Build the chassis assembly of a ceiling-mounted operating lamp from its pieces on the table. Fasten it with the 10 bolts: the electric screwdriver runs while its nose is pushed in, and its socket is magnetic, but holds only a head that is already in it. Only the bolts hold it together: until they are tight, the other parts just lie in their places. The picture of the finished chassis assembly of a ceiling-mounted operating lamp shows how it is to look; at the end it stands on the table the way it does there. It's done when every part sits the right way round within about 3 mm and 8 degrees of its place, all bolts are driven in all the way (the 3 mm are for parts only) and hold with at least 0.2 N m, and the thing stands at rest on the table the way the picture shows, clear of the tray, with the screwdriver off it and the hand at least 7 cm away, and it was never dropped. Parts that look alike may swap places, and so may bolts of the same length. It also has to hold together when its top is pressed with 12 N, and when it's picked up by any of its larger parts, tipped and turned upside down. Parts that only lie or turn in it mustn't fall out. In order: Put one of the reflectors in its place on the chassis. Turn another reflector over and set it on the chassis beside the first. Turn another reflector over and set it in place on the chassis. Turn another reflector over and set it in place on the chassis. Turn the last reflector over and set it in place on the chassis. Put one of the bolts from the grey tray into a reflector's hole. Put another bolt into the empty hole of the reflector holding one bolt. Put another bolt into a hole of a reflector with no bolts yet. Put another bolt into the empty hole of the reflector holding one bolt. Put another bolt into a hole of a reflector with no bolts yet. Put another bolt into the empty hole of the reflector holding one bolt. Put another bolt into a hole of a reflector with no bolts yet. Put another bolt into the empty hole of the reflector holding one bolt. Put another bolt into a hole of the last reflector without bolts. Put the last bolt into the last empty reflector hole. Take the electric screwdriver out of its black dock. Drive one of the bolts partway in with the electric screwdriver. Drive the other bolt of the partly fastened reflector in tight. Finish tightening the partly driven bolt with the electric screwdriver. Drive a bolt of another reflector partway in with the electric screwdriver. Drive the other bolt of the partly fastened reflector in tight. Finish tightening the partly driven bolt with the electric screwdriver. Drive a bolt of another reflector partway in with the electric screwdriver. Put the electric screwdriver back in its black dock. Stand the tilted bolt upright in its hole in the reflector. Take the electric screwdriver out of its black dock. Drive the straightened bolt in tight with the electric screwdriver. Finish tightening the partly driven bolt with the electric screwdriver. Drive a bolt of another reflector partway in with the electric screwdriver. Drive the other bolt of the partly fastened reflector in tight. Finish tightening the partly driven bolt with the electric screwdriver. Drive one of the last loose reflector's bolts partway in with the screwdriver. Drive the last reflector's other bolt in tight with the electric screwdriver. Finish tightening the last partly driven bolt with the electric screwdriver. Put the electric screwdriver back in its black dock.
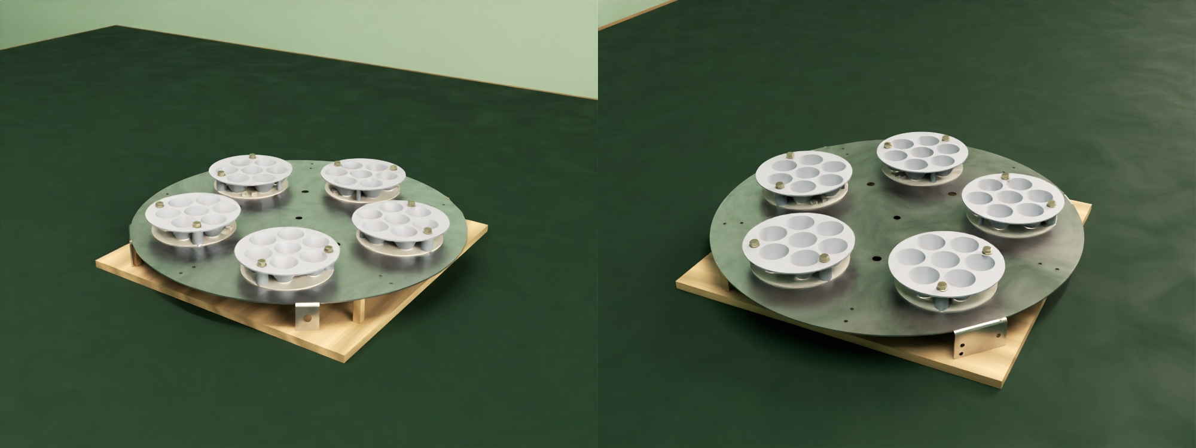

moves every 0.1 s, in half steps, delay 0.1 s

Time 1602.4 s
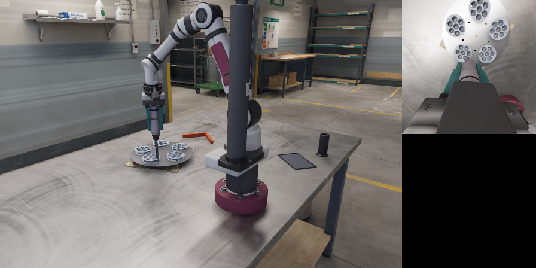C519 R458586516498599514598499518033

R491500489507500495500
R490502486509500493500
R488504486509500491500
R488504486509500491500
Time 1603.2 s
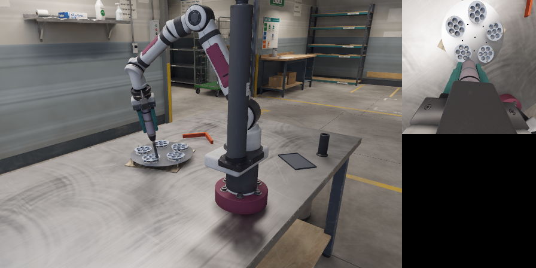C519 R454586511511595529597484516033

R490508485509500493500
R488508486509500491500
R489508488507500491500
R493506491507498495500
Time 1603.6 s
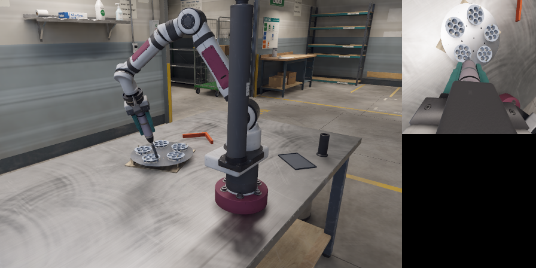C519 R452587508518591538596474514033

R495504493505498497500
R498500498
R500494500
R500488500
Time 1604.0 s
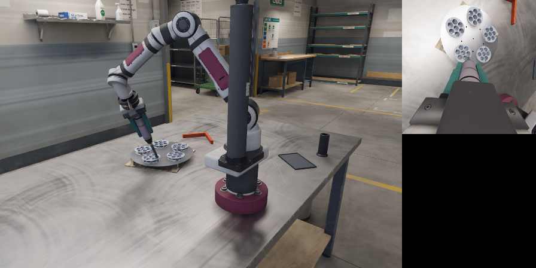C519 R450587507522588542594470514033

R500484500
R502484500498502502500
R499484506495502503500
R491482521493500505500
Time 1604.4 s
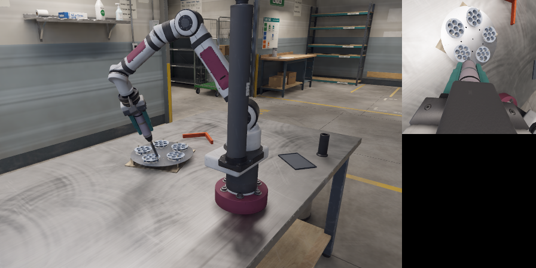C519 R451585507521589541595472514033

R483482538491500509500
R475486551486500514500
R470490560484498516500
R469492564484498516500
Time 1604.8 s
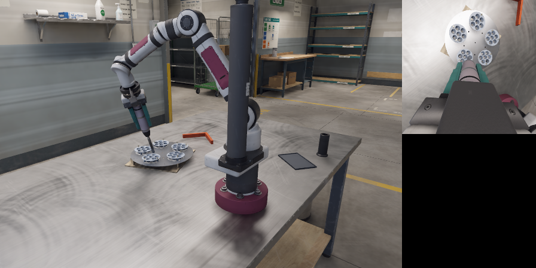C519 R447582514515593533597479516033

R469494564484500516500
R471496565484500516500
R472498559484500516500
R478498545488500513500
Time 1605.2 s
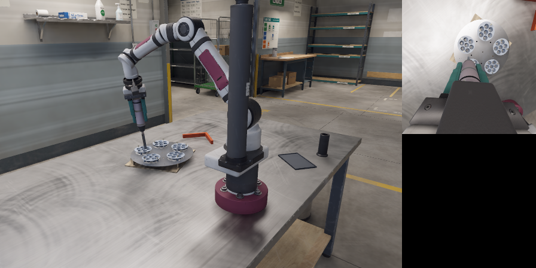C519 R441581527504598520598492518033

R486500528495500507500
R494500513
R497498504500500502500
hold
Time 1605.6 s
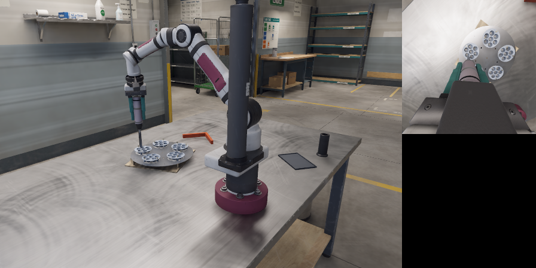C519 R437581534498599514598499518033

hold
hold
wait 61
R502500500500510500500
R502500500500522500500
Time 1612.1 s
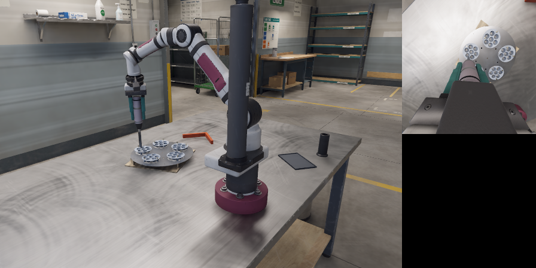C519 R437581534498599514599500517033

R502498498500528500500
R502498498500528500500
R502498500500528500500
R502498500498530500500
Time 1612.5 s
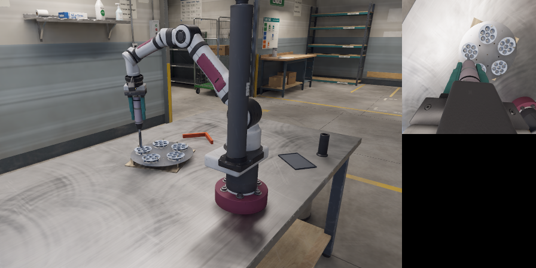C519 R438581534501599514600500497033

R502500498498530500500
R502498500500528500500
R502498500500518500500
hold
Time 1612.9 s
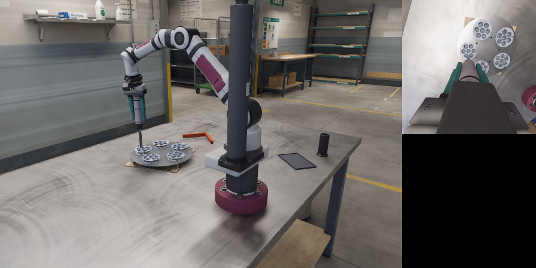C519 R438581534504599513597499476033

hold
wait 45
R499500496
R499504494
R499506496
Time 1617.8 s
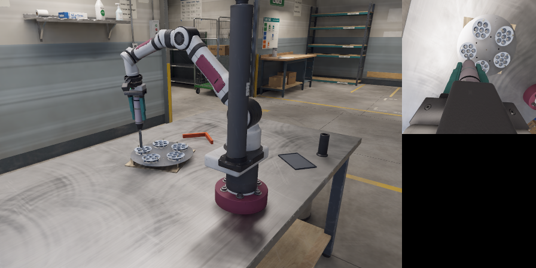C519 R438581534504599512597499475033

R500506498
R500506500
R500506500
hold
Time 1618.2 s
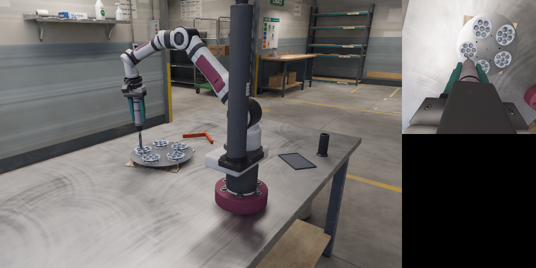C519 R438583533504599512597499475033

R500500500
hold
hold
hold
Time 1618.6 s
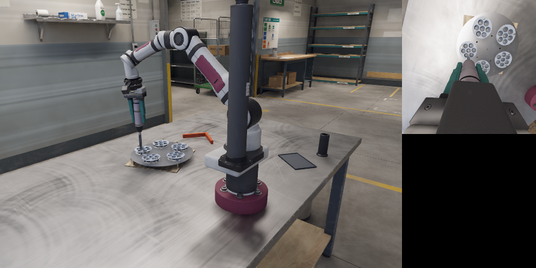C519 R438584533504599512597499475033

hold
hold
hold
hold
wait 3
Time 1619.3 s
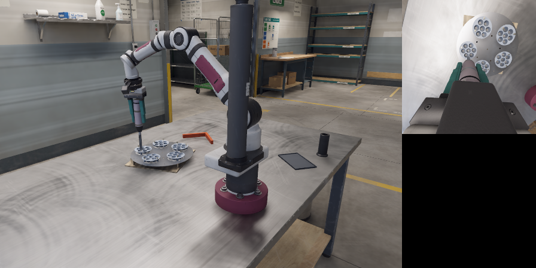C519 R438584533504599512597499475033

hold
hold
hold
hold
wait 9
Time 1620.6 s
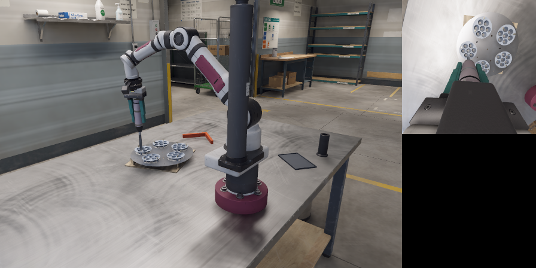C519 R438584533504599512597499475033

hold
hold
hold
hold
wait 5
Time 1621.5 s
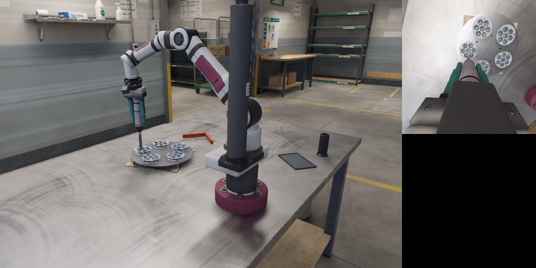C519 R438584533504599512597499475033

R498498498
hold
R500498498
hold
R500500500
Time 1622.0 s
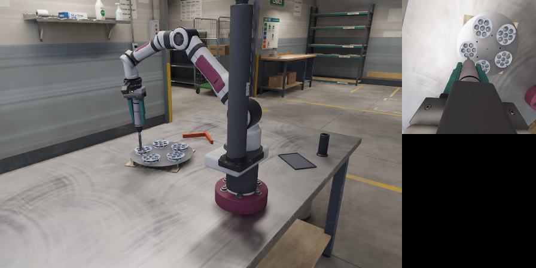C519 R438584533504599512597499475033

R500502500
hold
hold
hold
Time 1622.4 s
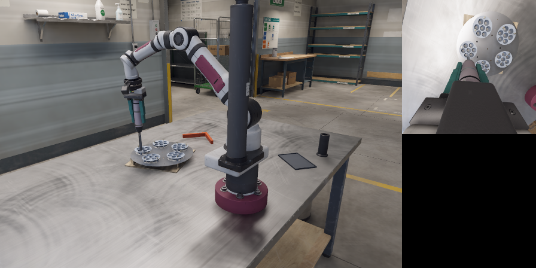C519 R438584533504599512597499475033

hold
hold
hold
hold
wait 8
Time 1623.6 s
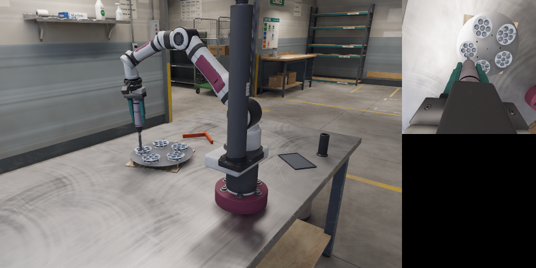C519 R438584533504599512597499475033

hold
hold
hold
hold
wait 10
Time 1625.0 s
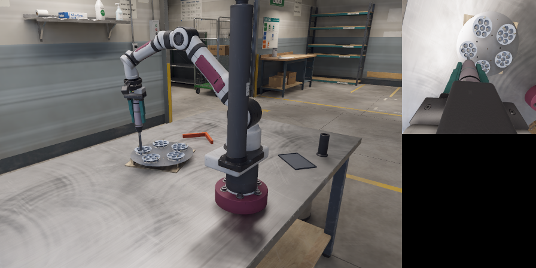C519 R438584533504599512597499475033

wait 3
R500502500
R500506500
R500508500
R500508500
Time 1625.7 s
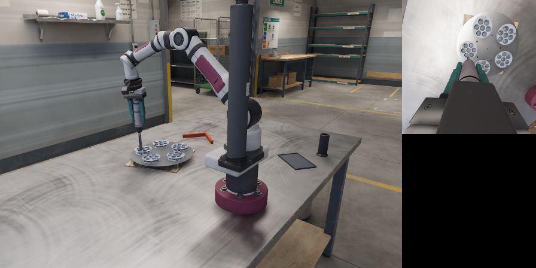C519 R438584533504599512597499475033

R500508500
R500508500
hold
hold
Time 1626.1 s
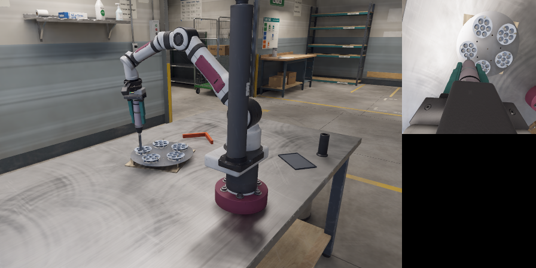C519 R438585533504599512597499475033

hold
hold
R500508500
hold
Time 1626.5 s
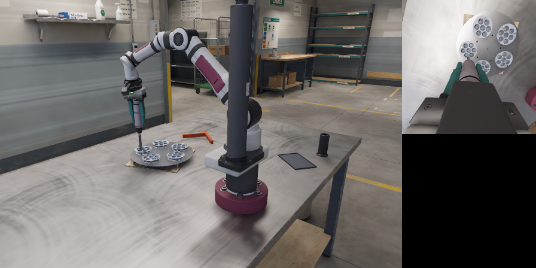C519 R438585533504599512597499475033

hold
hold
hold
hold
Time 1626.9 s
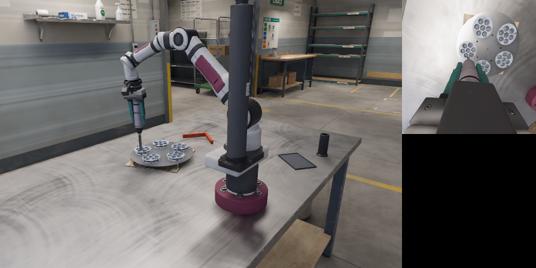C519 R438585533504599512597499475033

hold
hold
hold
hold
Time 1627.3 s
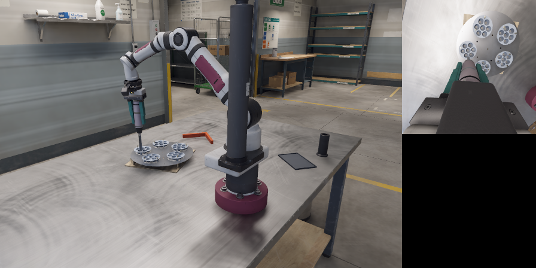C519 R438585533504599512597499475033

hold
hold
hold
hold
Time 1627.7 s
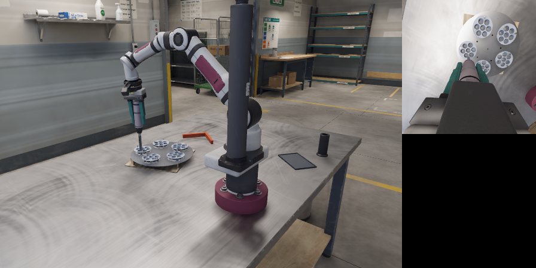C519 R438585533504599512597499475033

hold
hold
hold
R500504500
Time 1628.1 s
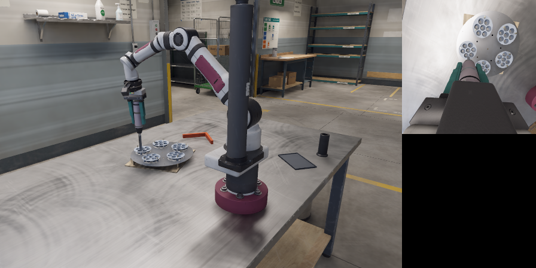C519 R438585533504599512597499475033

hold
hold
hold
hold
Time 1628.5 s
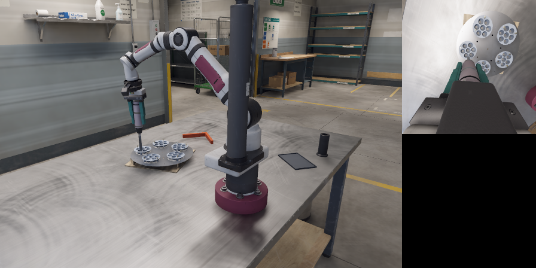C519 R438585533504599512597499475033

hold
hold
hold
hold
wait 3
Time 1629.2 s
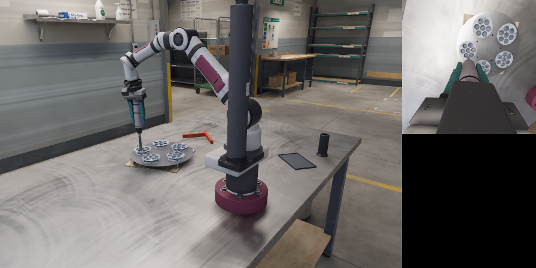C519 R438585533504599512597499475033

hold
hold
hold
hold
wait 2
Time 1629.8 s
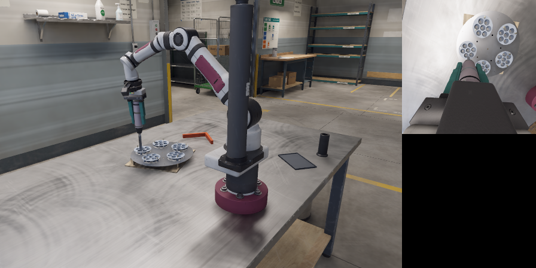C519 R438585533504599512597499475033

hold
hold
hold
hold
hold
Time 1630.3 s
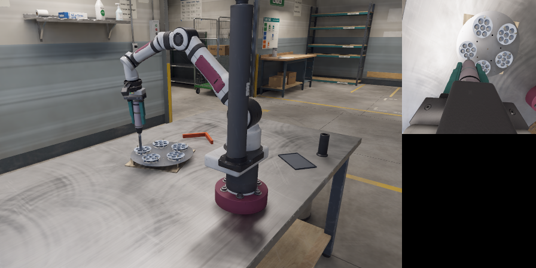C519 R438585533504599512597499475033

hold
hold
hold
hold
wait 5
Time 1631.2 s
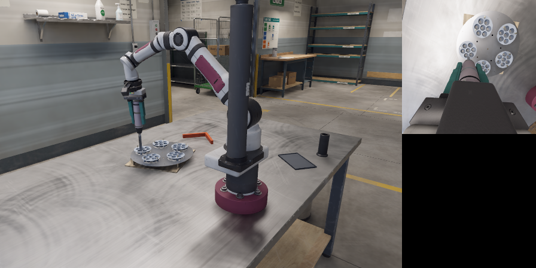C519 R438585533504599512597499475033

hold
hold
hold
hold
hold
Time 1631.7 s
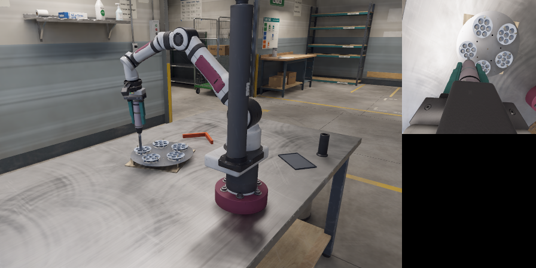C519 R438585533504599512597499475033

hold
hold
hold
hold
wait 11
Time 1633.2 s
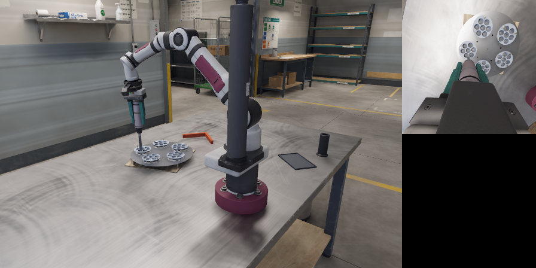C519 R438585533504599512597499475033

hold
hold
hold
hold
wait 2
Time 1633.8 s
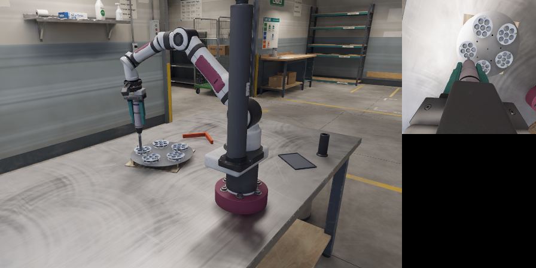C519 R438585533504599513597499475033

hold
hold
hold
hold
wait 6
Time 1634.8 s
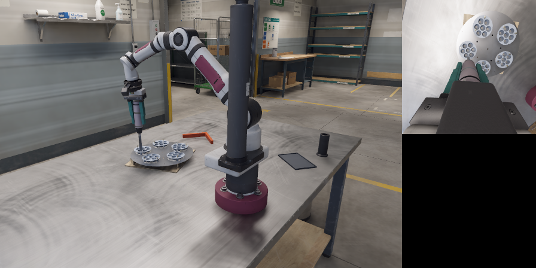C519 R438585533504599513597499475033

hold
hold
hold
hold
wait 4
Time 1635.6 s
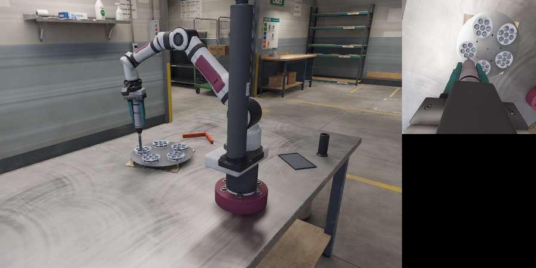C519 R438585533504599513597499475033

hold
hold
hold
hold
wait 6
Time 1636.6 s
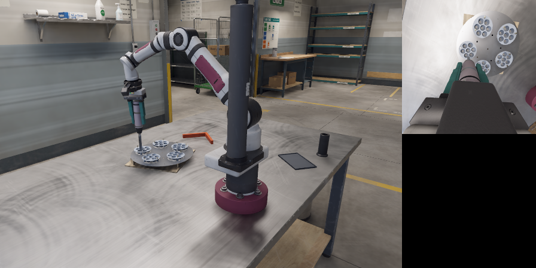C519 R438585533504599513597499475033

hold
hold
hold
hold
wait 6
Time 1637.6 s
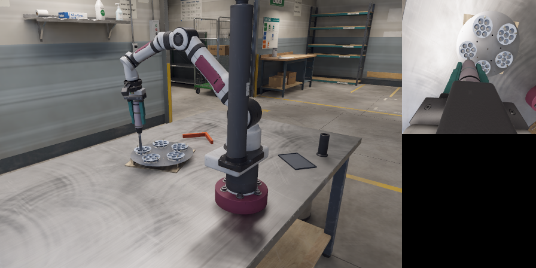C519 R438585533504599513597499475033

hold
hold
hold
hold
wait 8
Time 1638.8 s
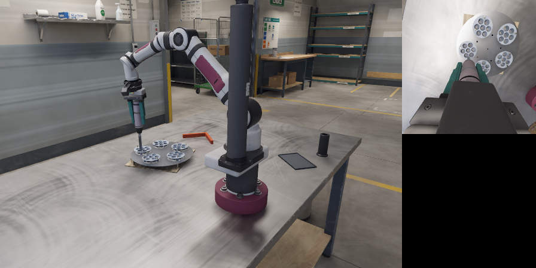C519 R438585533504599513597499475033

hold
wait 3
R497502495505500497500
R493502491507500495500
R490502486509500491500
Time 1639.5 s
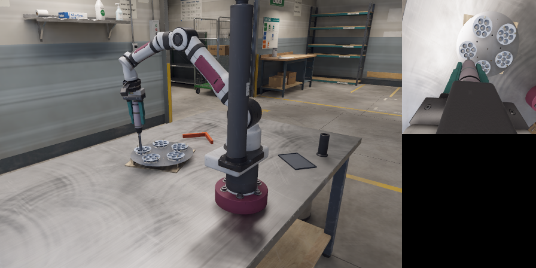C519 R437585532505599515597498475033

R488504484512500489500
R488504484512500489500
R488504486511500491500
R488506486511500491500
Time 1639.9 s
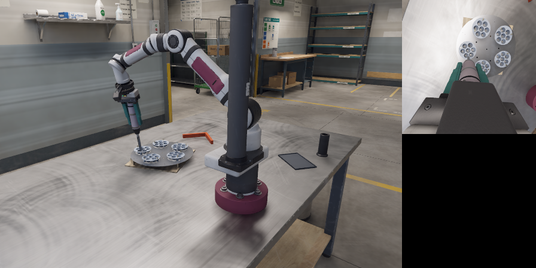C519 R435585529513596524596493474033

R488506486512500489500
R488506486512500489500
R488508486509500491500
R490508486509500491500
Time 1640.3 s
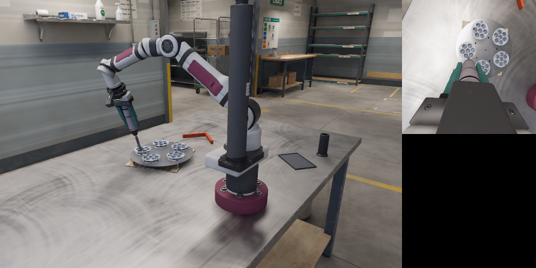C519 R433586527521592533596488473033

R490508486511498491500
R491506489507498493500
R495506493505500495500
R498500498
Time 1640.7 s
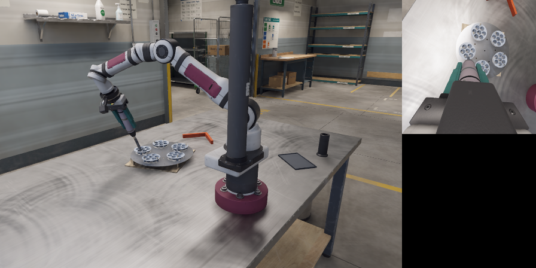C519 R431586524527587540595484473033

R500496500
R500490500
R500484500
R502482502500500502500
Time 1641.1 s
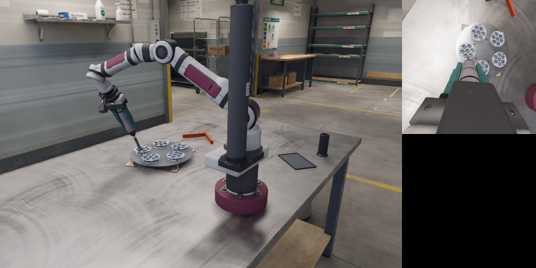C519 R431585524527587540595483472033

R501484506497500504500
R502484518491500507500
R503486535486500512500
R503488551481500518500
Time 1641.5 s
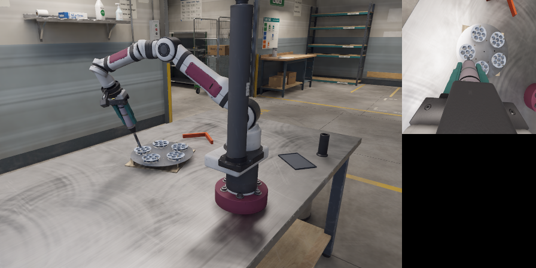C519 R431582527524590536595486473033

R504490559479500519500
R504492563477500521500
R504494561479500519500
R504496547484500516500
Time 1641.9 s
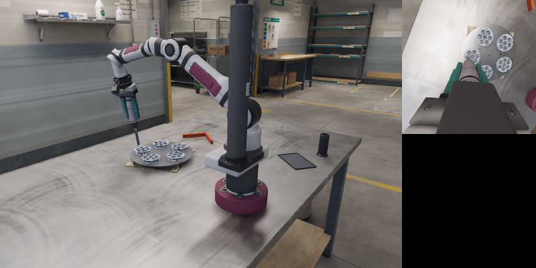C519 R432581539510598520597495474033

R502498531490500511500
R500500514
hold
R500498500
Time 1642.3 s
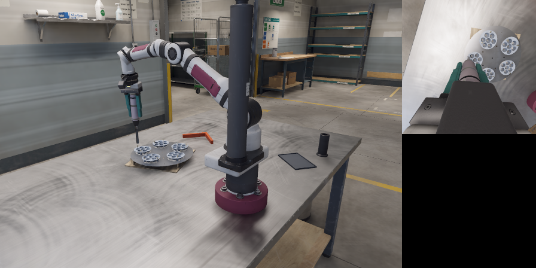C519 R432581545504599513597500474033

hold
hold
hold
hold
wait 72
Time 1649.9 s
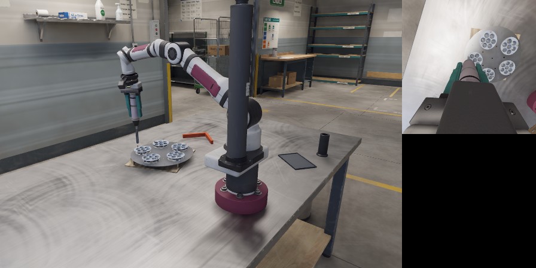C519 R432581545504599513597500474033

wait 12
R501502496
R499504492
R499506494
R498506498
R500506500
